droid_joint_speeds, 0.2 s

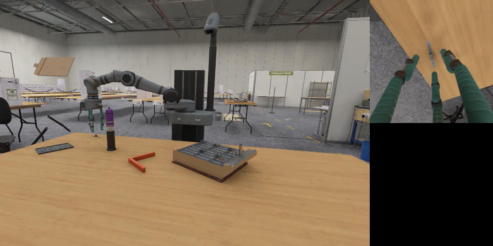R joints 22 57 62 44 -26 88 -30, 301 -553 813, 0 0 -100, 97 25 1, 62. Torso joints 655. Base. Camera 1295 235 1086, -96 -18 -19, -19 98 2

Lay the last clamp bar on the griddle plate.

[0.00, 0.01, 0.02, 0.00, 0.01, -0.03, 0.01, 0.52, 0.000, 0.000, 0.000, 0.00]
